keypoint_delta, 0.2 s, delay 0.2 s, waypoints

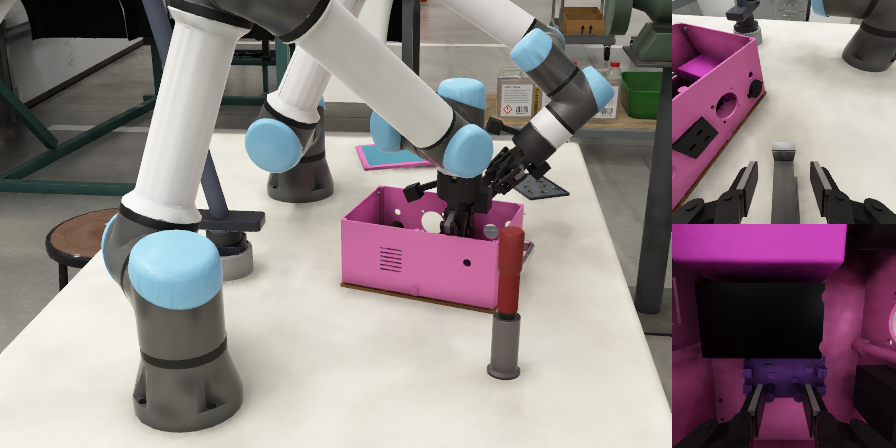R 198 630 1403, 0 100 0, 40 0 92, 38. L 276 593 1607, -70 71 0, -1 0 100, 53. Camera 690, -1 38 93, 100 2 0

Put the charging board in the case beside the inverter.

R500506500505500511495500489 L500499500
